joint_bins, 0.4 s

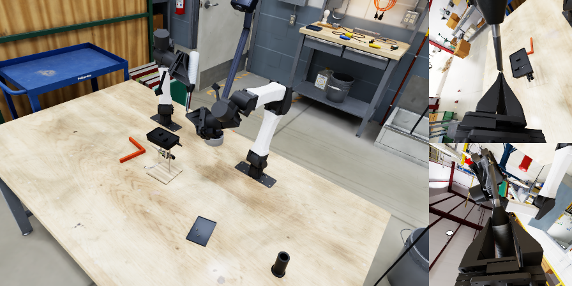R joints 45 -6 76 32 43 -46, 274 59 431, -5 99 -15, -80 -13 -59, 36. L joints 6 -14 98 52 36 86, 329 108 348, 33 -85 -42, -66 11 -74, 1. Camera 1019 725 921, -65 -46 -60, -63 77 9

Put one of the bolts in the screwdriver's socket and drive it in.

128 127 130 127 128 128 87 129 128 127 129 128 129 0
